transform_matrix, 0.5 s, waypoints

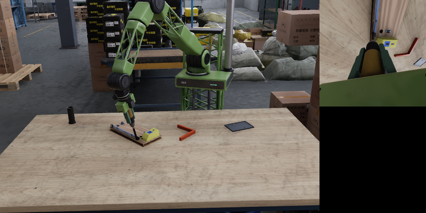R 833 -163 149, -23 11 -97, -97 9 24, 34. Base. Camera 2250 553 845, -87 -34 -37, -35 94 -3
matrix: -0.115 -0.966 -0.230 0.833 -0.990 0.092 0.109 -0.163 -0.084 0.240 -0.967 0.149; gripper: 0.034
base: 0.000 0.000 0.000

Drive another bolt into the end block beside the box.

matrix: -0.127 -0.936 -0.328 0.846 -0.985 0.080 0.154 -0.170 -0.118 0.342 -0.932 0.147; gripper: 0.024
